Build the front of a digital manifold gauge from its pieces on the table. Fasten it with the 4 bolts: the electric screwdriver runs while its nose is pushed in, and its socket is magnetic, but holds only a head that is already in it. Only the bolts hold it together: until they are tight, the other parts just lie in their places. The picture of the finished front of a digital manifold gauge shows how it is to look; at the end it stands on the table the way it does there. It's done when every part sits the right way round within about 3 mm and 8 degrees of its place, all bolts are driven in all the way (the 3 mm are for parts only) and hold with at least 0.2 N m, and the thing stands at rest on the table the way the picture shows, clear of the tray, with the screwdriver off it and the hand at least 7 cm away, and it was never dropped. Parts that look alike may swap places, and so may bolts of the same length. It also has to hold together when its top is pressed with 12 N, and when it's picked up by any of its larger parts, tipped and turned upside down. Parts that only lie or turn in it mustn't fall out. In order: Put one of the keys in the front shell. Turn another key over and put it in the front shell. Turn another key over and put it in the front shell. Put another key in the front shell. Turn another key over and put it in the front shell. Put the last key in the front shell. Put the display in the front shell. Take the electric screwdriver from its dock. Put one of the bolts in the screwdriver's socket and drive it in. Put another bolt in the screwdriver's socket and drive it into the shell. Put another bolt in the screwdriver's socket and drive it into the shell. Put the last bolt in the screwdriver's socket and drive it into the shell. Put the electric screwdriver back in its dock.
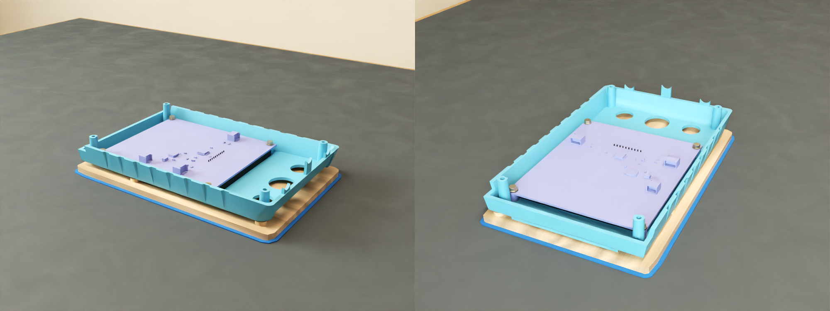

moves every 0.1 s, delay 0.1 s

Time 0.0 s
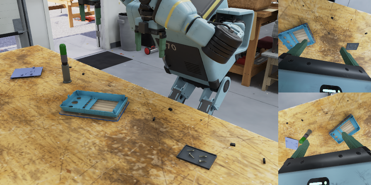C525 R444565572500600500570500428110e453511649 L510580500500600500569500428110e564560457

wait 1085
R497501502500502500500
R494502505500505501500
R490503508500509501500
R487504510499512502500
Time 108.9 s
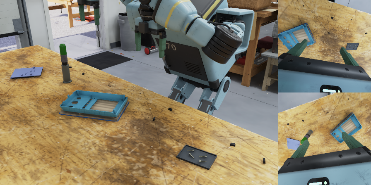C525 R441565574499600500564501423110e453512651 L510580500500600500569500428110e564560457

R484505513499514502500e504502512
R482506517499517502500
R479508520499520503500
R477511522499522503500e504507517
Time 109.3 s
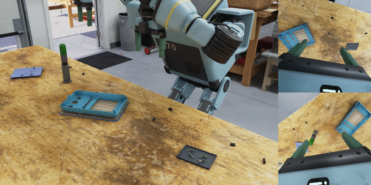C525 R434568581495600499543501410110e455514657 L510580500500600500569500428110e564560457

R476513525498524502500
R476514528498526502500
R477517530498527502500e505511520
R478520530498528502500
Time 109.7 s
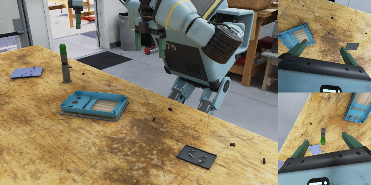C525 R423575593492600498505499400110e456519666 L510580500500600500569500428110e564560457

R480523531498529501500
R481527531498530500500
R484529531498530500500
R487532529498529500500
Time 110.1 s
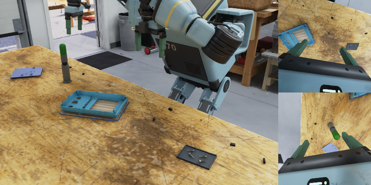C525 R414588609491600498456495410110e458527675 L510580500500600500569500428110e564560457

R490534526498528499500e501521517
R493536523499527499500e499524515
R495537520499526499500e499524513
R498538517499525498500e499524511
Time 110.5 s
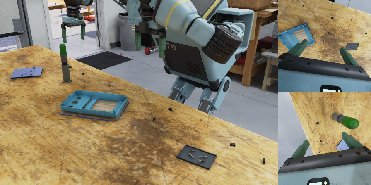C525 R412602617492600499427494431110e458537681 L510580500500600500569500428110e564560457

R500537513498524498500e498524510
R503537510499522498500e497523508
R504536507500520498500e496522505
R506535504500519498500e496521503
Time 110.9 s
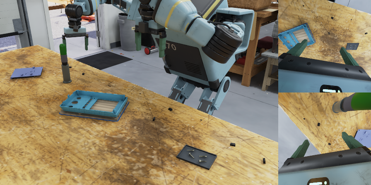C525 R413620622496600500407496463110e457547685 L510580500500600500569500428110e564560457

R506531501499517498500e496520502
R507528500500515498500e496518501
R507527498500513499500e496517500
R507524497500511499500
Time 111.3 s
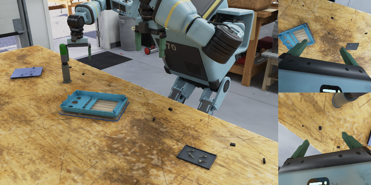C525 R415631622498600500402498482110e455555685 L510580500500600500569500428110e564560457

R507520497500510499500e496512499
R507517497500508499500
R505514496500506499500
R505512498500505499500e498508499
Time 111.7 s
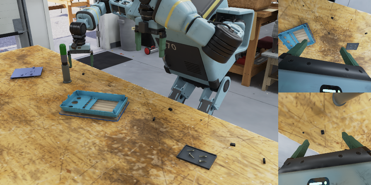C525 R418639620500600500400500496110e453559685 L510580500500600500569500428110e564559457

R503508498500504500500
R502504499500503500500
R501502500
hold
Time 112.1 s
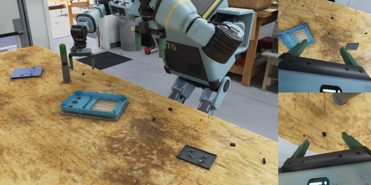C525 R419641620500600500400500499110e453561684 L510580500500600500569500428110e564559457

hold
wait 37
R500500500500500500491
R500501500
R500502500500500500489
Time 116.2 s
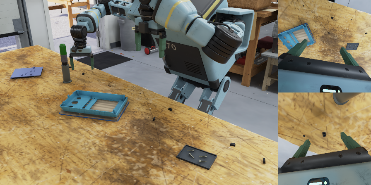C525 R419641620500600500400500499095e453561684 L510580500500600500569500428110e564559457

R501503500
R501503501500500500490
R500503501
R499503500500500500491
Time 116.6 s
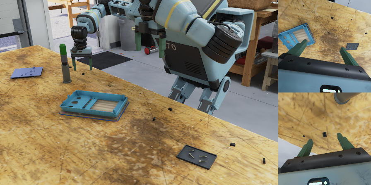C525 R419642620500600500400500499081e453561684 L510580500500600500569500428110e564559457

R500503500
R500503500500500500490
R500502500
R500502500500500500490
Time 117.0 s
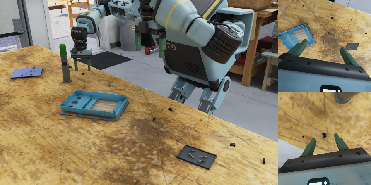C525 R419643620500600500400500499062e452562684 L510580500500600500569500428110e564559457

R500503501
R500503501500500500491
R501503500
R501503500500500500490
